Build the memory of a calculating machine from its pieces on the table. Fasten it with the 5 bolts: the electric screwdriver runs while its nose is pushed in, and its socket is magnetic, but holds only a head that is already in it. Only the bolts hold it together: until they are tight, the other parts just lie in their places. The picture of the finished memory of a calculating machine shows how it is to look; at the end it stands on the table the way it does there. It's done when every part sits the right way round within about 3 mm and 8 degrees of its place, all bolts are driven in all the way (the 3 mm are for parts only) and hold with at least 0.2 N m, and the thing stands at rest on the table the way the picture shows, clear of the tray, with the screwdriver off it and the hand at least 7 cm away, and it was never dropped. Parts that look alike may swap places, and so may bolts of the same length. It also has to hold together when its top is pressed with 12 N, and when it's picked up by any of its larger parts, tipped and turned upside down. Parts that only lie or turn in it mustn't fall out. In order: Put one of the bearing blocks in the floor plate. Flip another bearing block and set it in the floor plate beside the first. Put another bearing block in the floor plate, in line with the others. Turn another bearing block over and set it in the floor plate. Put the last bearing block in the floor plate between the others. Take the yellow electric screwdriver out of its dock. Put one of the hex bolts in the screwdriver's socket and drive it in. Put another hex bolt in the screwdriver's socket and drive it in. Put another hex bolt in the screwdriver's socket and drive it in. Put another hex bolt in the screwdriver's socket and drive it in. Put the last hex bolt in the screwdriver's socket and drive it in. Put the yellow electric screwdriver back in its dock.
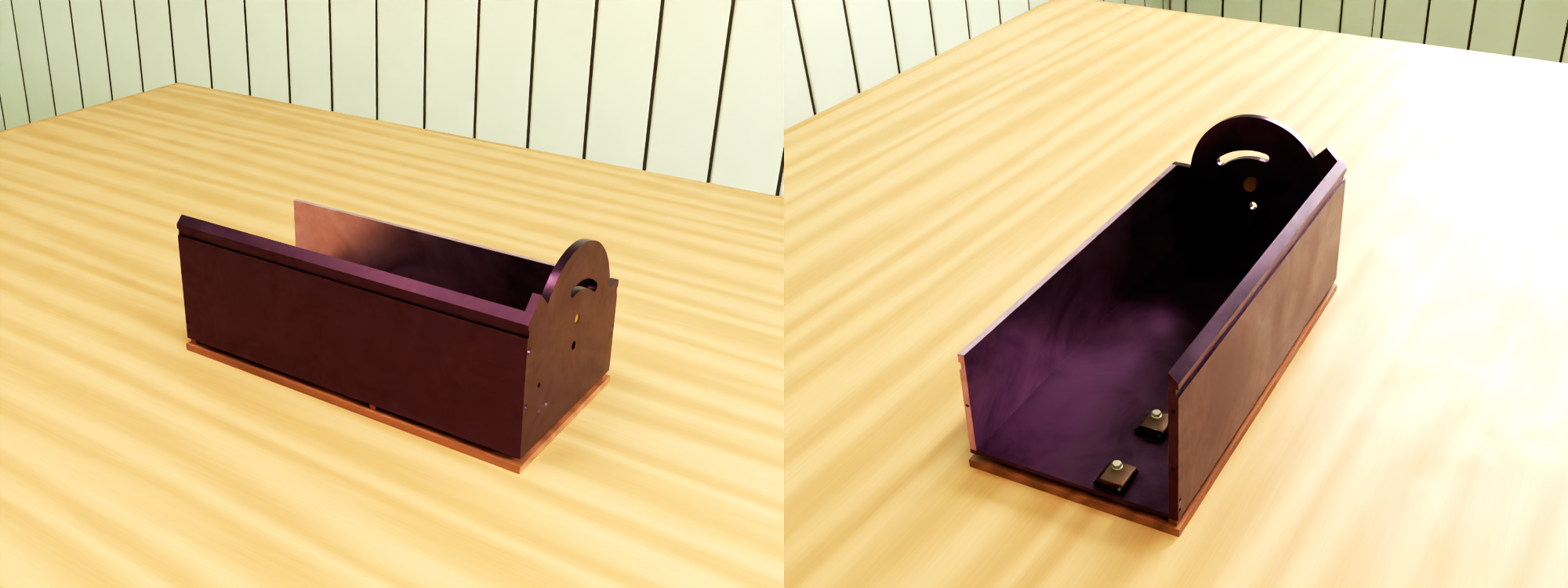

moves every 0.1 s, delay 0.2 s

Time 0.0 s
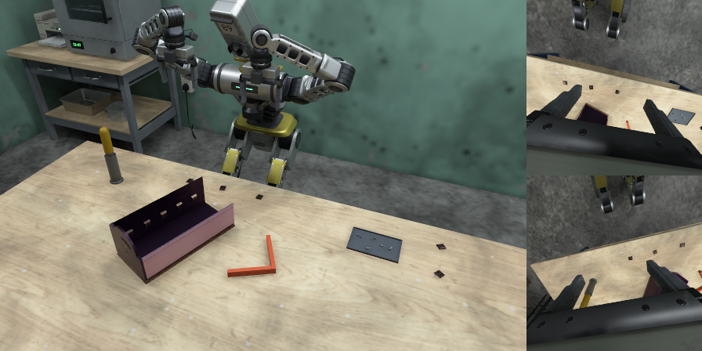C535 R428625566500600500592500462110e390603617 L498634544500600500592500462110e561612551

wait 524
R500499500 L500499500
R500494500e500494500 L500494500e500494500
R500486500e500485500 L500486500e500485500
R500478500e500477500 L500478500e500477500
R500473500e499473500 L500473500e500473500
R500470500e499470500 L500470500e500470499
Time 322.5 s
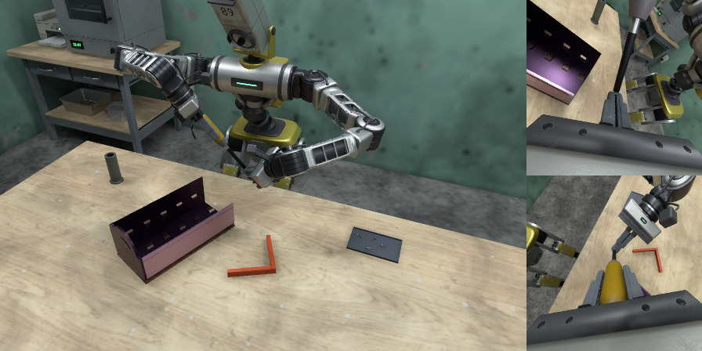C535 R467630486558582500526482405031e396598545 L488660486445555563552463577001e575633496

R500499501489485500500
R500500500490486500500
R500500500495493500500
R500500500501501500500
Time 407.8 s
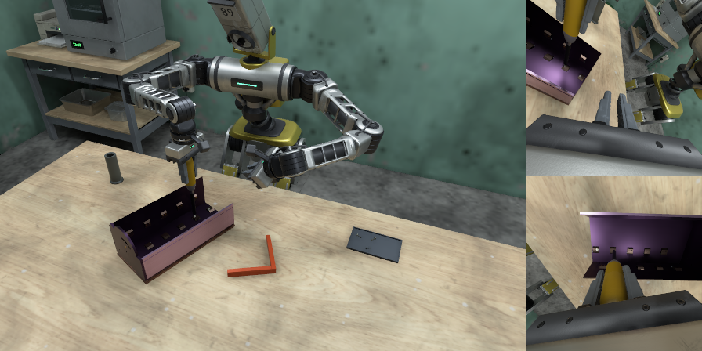C535 R446663479500600500450500413031e402618536 L488660486445555563552463577013e574636496

R500501500
R500501500
R500501500
hold
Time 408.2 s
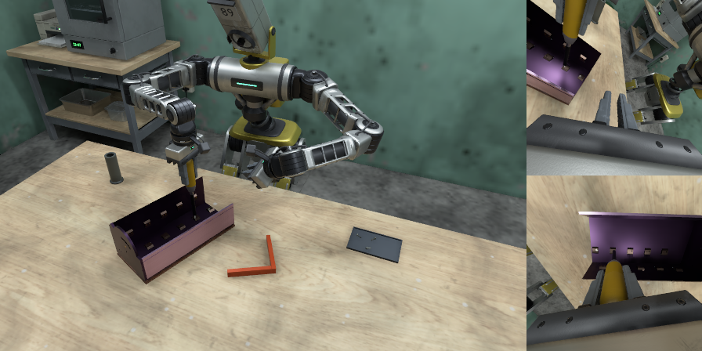C535 R446664479500600500451500413031e402618536 L488660486445555563552463577013e574636496

R500501501
hold
R499501501
R499501500
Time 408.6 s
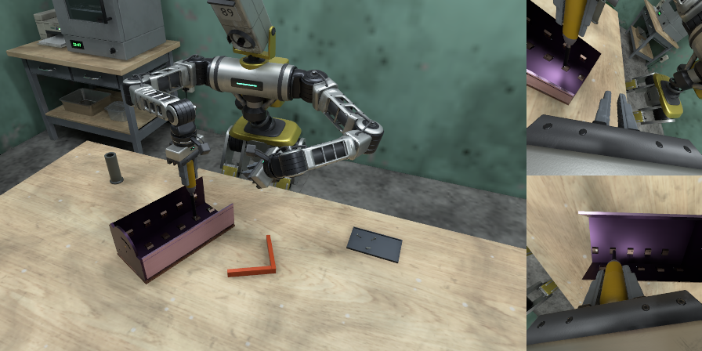C535 R446665479500600500450500413031e402619536 L488660486445555563552463577013e574636496

R499501499
R501501499
hold
R501501500
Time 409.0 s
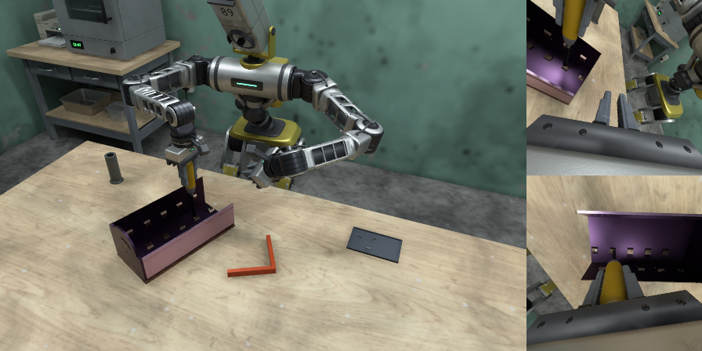C535 R446665479500600500451500413031e402619536 L488660486445555563552463577013e574636496

R501501501
R500501501
hold
R499501500
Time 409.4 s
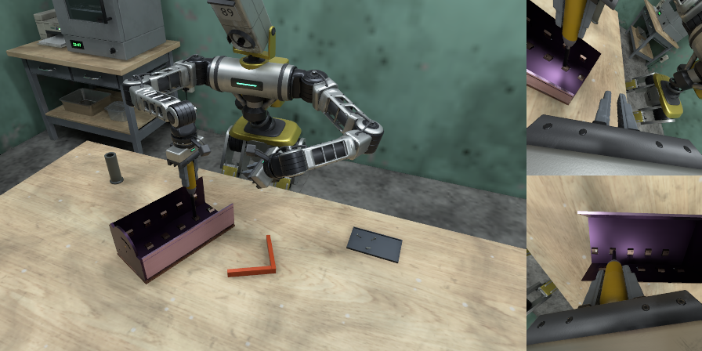C535 R446665479500600500451500413031e402619536 L488660486445555563552463577013e574636496

R499501500
hold
R500501499
R501501500
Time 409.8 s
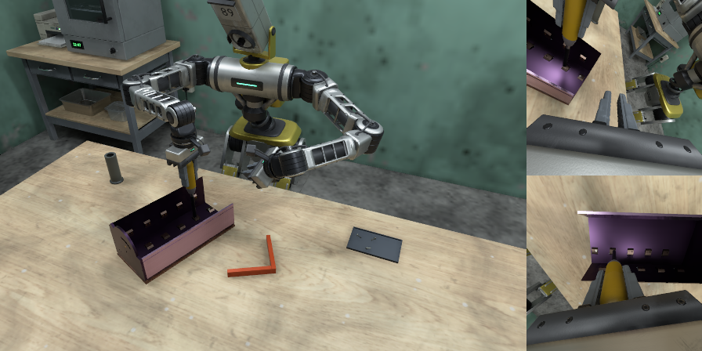C535 R446665479501600500451500413031e402619536 L488660486445555563552463577013e574636496

hold
R501500501
R500500501
R499500501
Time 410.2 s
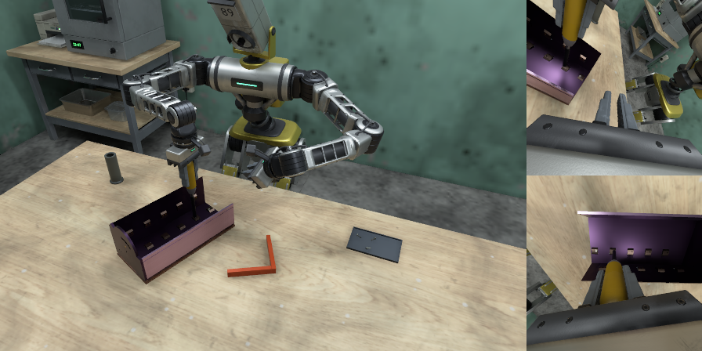C535 R446665479500600500450500413031e402619536 L488660486445555563552463577013e574636496

hold
R499500500
R500500499
hold
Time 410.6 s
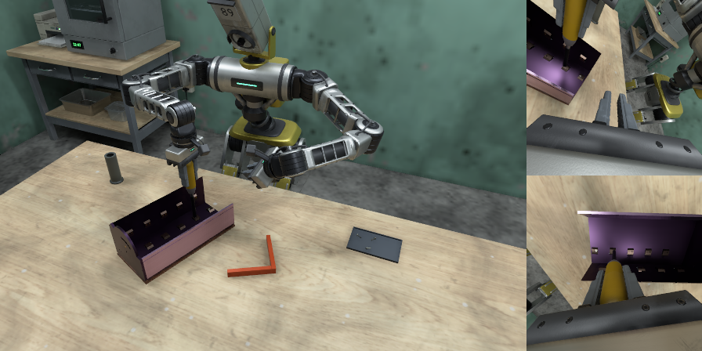C535 R446665479501600500451500413031e401619536 L488660486445555563552463577013e574636496

hold
R500500501
hold
hold
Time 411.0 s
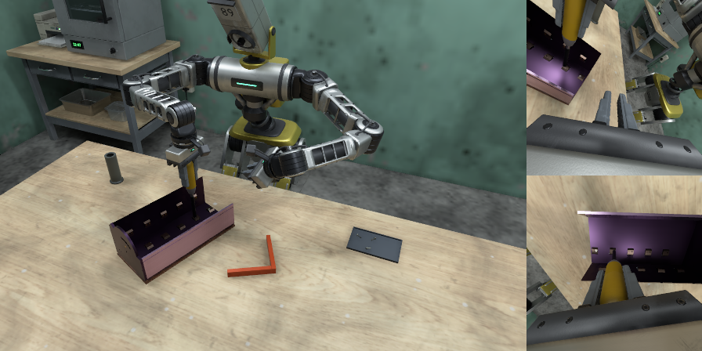C535 R446665479500600500451500413031e402619536 L488660486445555563552463577013e574636496

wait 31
R500502500
R500504500
R500505500
R500506500 L500500500
R500506500
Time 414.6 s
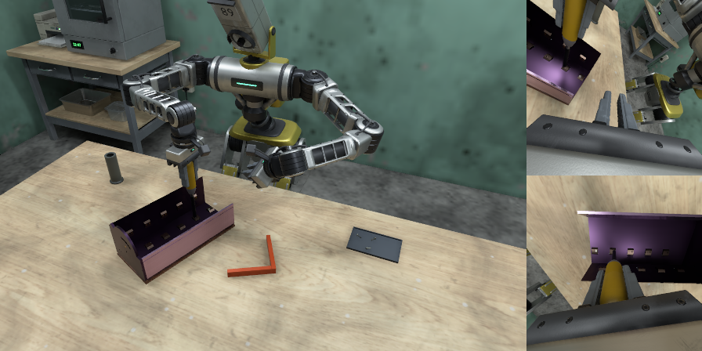C535 R446666479500600500451500413031e402619536 L488660486445555563552463577013e574636496

R500506500
R500506500
R500506500
R500507500
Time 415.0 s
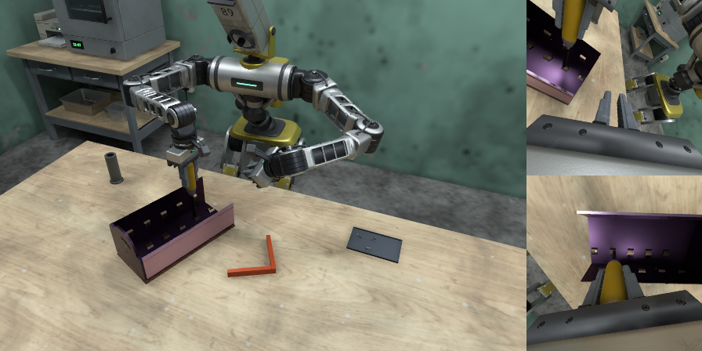C535 R446666479500600500451500413031e402620536 L488660486445555563552463577013e574636496

hold
hold
R500507500
hold
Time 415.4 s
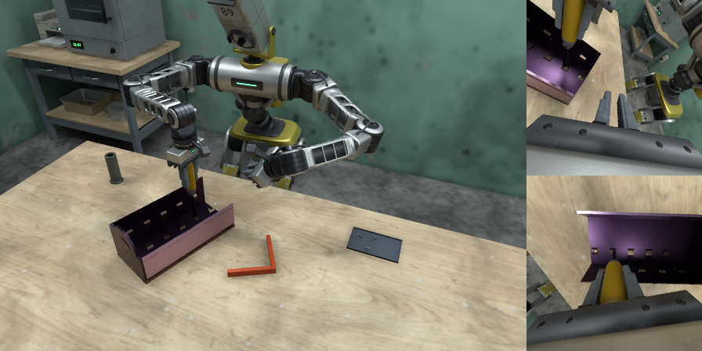C535 R446667479500600500451500413031e402620536 L488660486445555563552463577013e574636496

R500507500
hold
R500507500
R500508500
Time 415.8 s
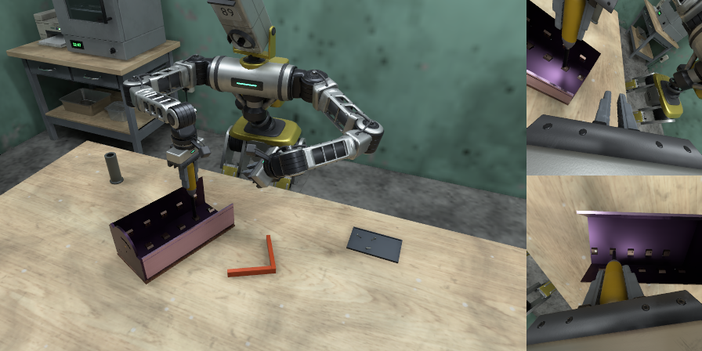C535 R446667479500600500451500413031e402620536 L488660486445555563552463577013e574636496

hold
R500507500
hold
hold
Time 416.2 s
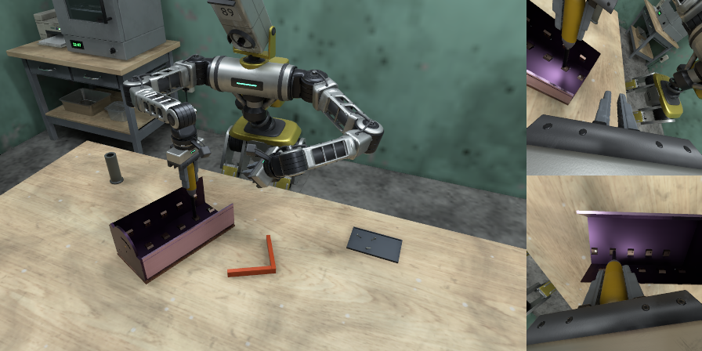C535 R446667479500600500451500413031e402620536 L488660486445555563552463577013e574636496

R500507500
hold
R500507500
hold
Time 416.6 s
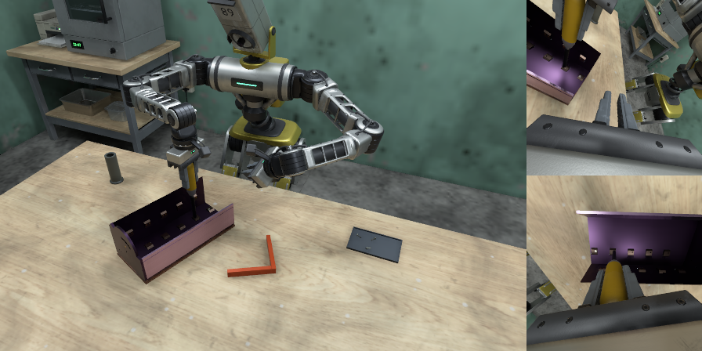C535 R446667479500600500451500413031e402620536 L488660486445555563552463577013e574636496

R500508500
hold
hold
R499507500
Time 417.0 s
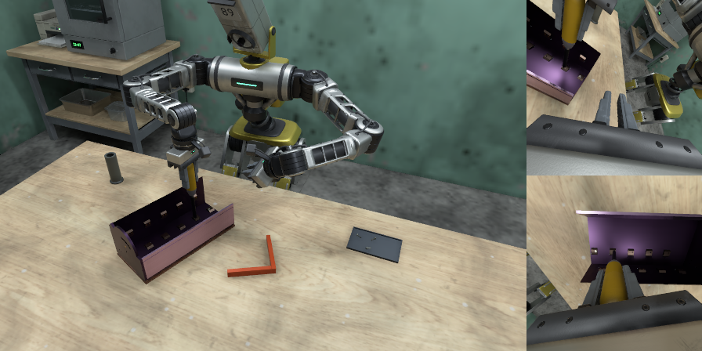C535 R446667479500600500451500413031e402620536 L488660486445555563552463577013e574636496

hold
R500507500
R500507500
hold
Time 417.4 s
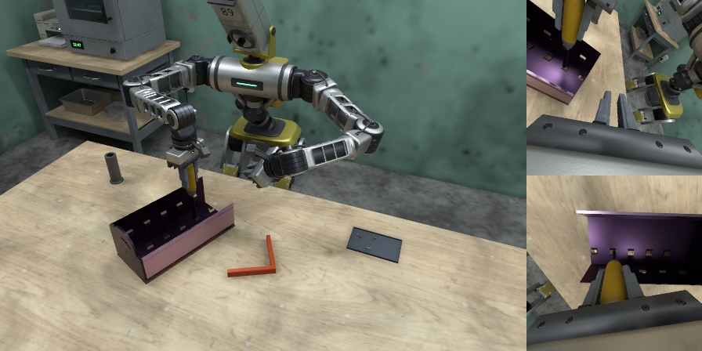C535 R446667479500600500451500413031e402620536 L488660486445555563552463577013e574636496

hold
R500507500
hold
R500508500
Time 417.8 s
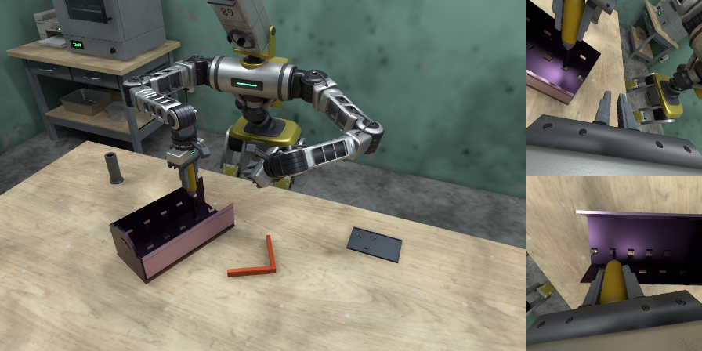C535 R446667479500600500451500413031e402620536 L488660486445555563552463577013e574636496

hold
hold
R500507500
hold
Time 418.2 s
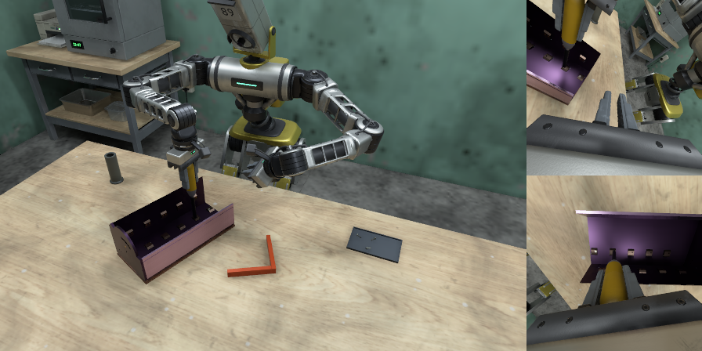C535 R446668479500600500451500413031e402620536 L488660486445555563552463577013e574636496

hold
R500507500
hold
hold
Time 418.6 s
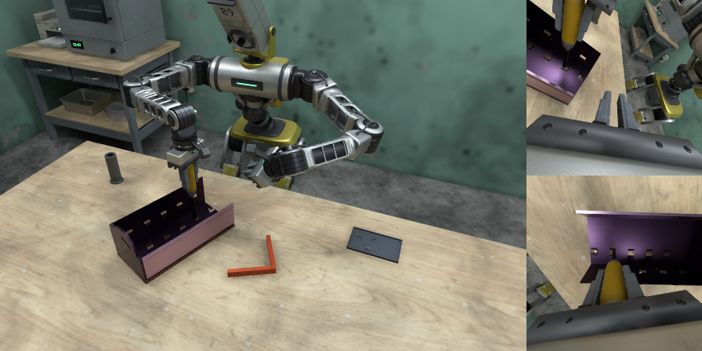C535 R446668479500600500451500413031e402620536 L488660486445555563552463577013e574636496

R500507500
hold
hold
hold
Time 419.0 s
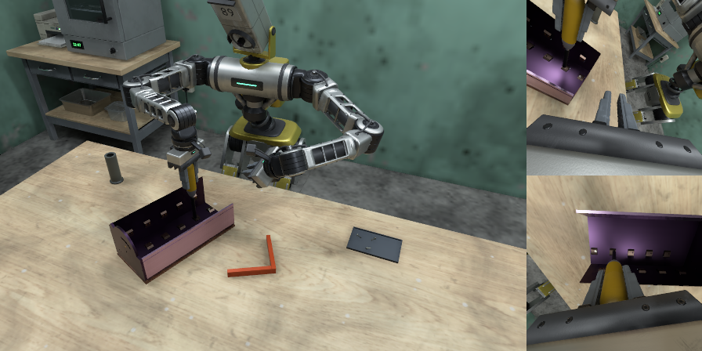C535 R446668479500600500451500413031e402620536 L488660486445555563552463577013e574636496

hold
hold
Re500509499
hold
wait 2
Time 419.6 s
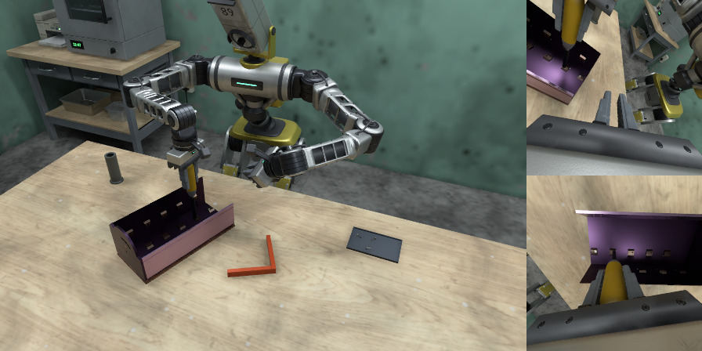C535 R446668479500600500451500413031e402622535 L488659486445555563552463577013e574635496

hold
hold
hold
hold
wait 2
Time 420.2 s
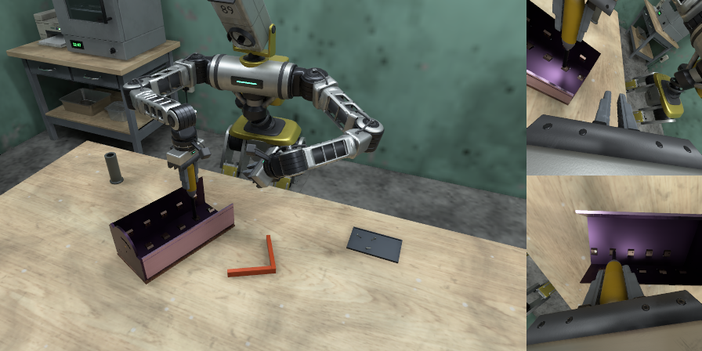C535 R446668479500600500451500413031e402622535 L488660486445555563552463577013e574635496

hold
hold
hold
hold
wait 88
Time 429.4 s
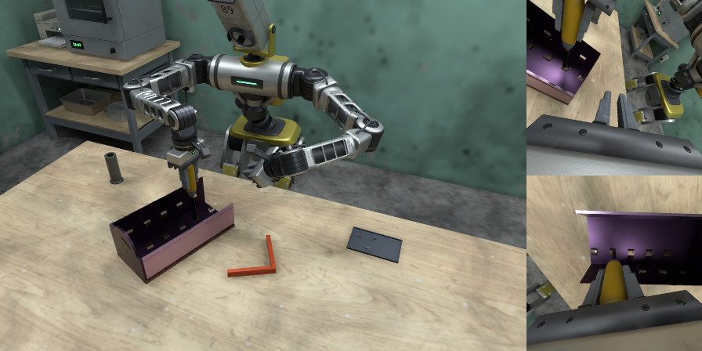C535 R446668479500600500451500413031e402622535 L488660486445555563552463577013e574635496

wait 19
R499505500 L500500499
R499500500 L502499497
R499495500 L505498494
R499491500 L510497491500499499500
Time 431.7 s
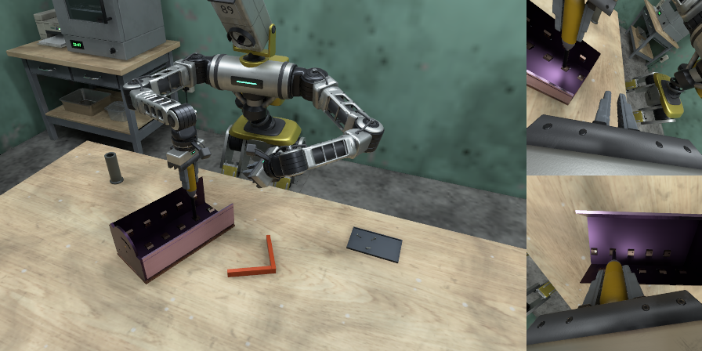C535 R446668479500600500451500413031e402622535 L488660486445555563552463577013e574635496

R499484501 L515499489499499497500
R500474502500500498500 L522501489498498495500
R502470503500500495500 L529505487497497493500
R501466503500500492500 L535508485496496490500
